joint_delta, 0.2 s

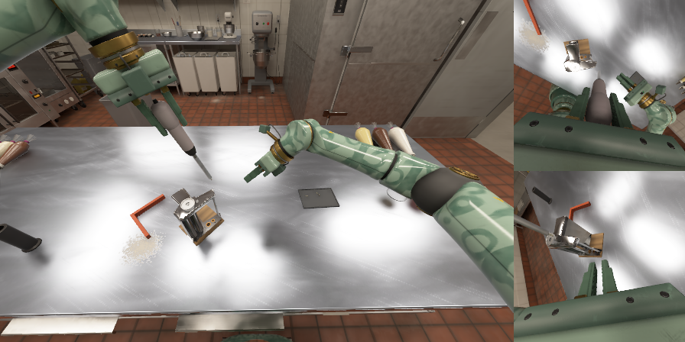R joints 80 24 -77 83 -99 69 -29, 536 23 194, -1 68 -73, 86 -37 -36, 10. L joints 113 44 -77 96 -111 120 46, 491 180 404, 4 -26 -96, 48 -84 25, 35. Torso joints 309. Base. Head 0 44. Camera 160 0 588, 72 0 -70, 0 -100 0

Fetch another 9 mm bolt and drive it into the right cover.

R506505491493489515584500 L523470471499480530506490 B500500500
